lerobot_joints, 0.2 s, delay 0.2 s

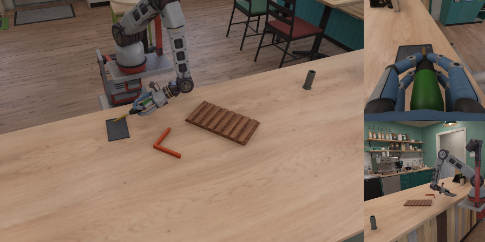R joints -19 45 121 -56 70 -104, 692 -75 75, -16 -88 -45, -98 17 2, 7, tips 20 -10 145, 18 13 146, -18 13 145, -18 -12 145. Torso joints 355. Base. Camera 1757 -284 928, -70 28 -66, 38 93 0
{"j1.pos": -18.6, "j2.pos": 45.2, "j3.pos": 121.3, "j4.pos": -56.1, "j5.pos": 70.4, "j6.pos": -103.7, "grip.pos": 5, "thumb_x.pos": 20.3, "thumb_y.pos": -9.9, "thumb_z.pos": 144.8, "index_x.pos": 18.4, "index_y.pos": 12.9, "index_z.pos": 145.9, "middle_x.pos": -18.4, "middle_y.pos": 12.6, "middle_z.pos": 144.9, "ring_x.pos": -18.4, "ring_y.pos": -11.6, "ring_z.pos": 145.5, "t1.pos": 355.0, "forward.pos": 0.0, "left.pos": 0.0, "turn_left.pos": 0.0}

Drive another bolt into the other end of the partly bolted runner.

{"j1.pos": -20.2, "j2.pos": 39.9, "j3.pos": 119.7, "j4.pos": -51.5, "j5.pos": 70.9, "j6.pos": -107.3, "grip.pos": 0, "thumb_x.pos": 17.6, "thumb_y.pos": 1.4, "thumb_z.pos": 139.6, "index_x.pos": 19.4, "index_y.pos": -8.2, "index_z.pos": 135.5, "middle_x.pos": -17.4, "middle_y.pos": -7.4, "middle_z.pos": 134.9, "ring_x.pos": -17.4, "ring_y.pos": 10.4, "ring_z.pos": 133.5, "t1.pos": 355.1, "forward.pos": 0.0, "left.pos": 0.0, "turn_left.pos": 0.0}
